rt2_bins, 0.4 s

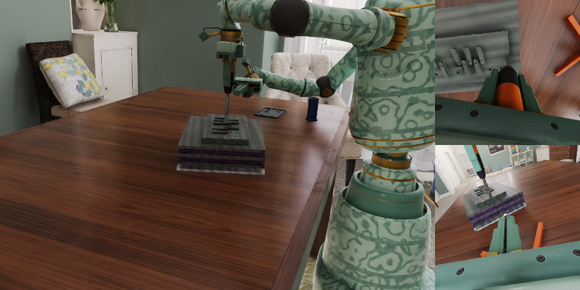R 560 45 115, 9 99 -14, 99 -9 -4, 2. L 515 276 190, -1 0 -100, 0 -100 0, 30. Base. Camera 107 1447 391, 33 -89 -31, -93 -36 4

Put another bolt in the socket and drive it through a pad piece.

0 129 130 128 133 122 128 255 128 128 128 128 128 128 255 128 128 128
